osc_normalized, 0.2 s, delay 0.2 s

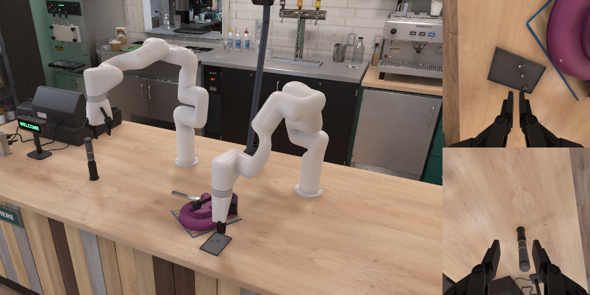R 436 -536 287, 0 0 -100, 91 -42 0, 52. L 574 119 86, 1 -1 -100, -96 -28 0, 9. Camera 1584 590 962, -81 -38 -44, -43 90 0

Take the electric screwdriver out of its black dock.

[-0.060, -0.261, 0.004, -0.009, 0.006, -0.199, -0.17, 0.000, 0.000, 0.000, 0.000, 0.000, 0.000, 0.79]
